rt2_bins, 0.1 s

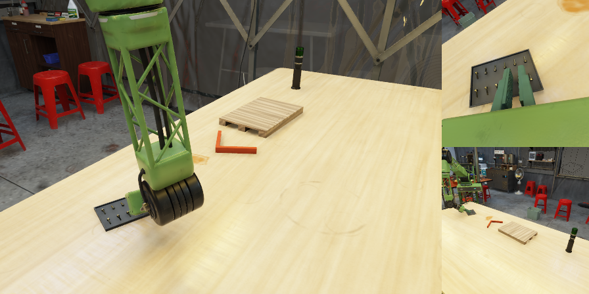R 734 60 23, -16 82 -55, 98 19 0, 12. Base. Camera 690 -635 506, 29 84 -45, 94 -33 0

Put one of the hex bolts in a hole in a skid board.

0 128 130 128 128 128 128 225 128 128 128
